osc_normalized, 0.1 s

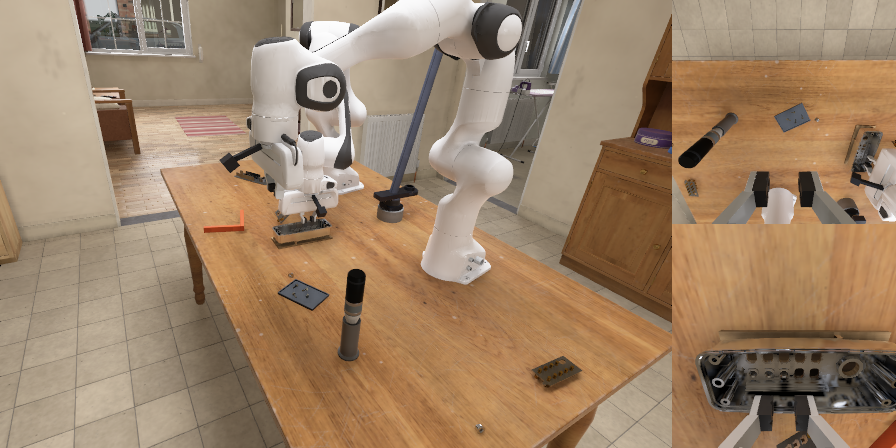R 360 15 69, 0 1 -100, 100 -4 0, 17. L 602 330 329, 1 0 -100, 0 -100 0, 24. Camera 879 1028 630, -47 -76 -45, -87 50 6

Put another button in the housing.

[0.001, 0.000, 0.033, 0.000, 0.000, 0.000, 0.57, 0.000, 0.000, 0.000, 0.000, 0.000, 0.000, 0.40]
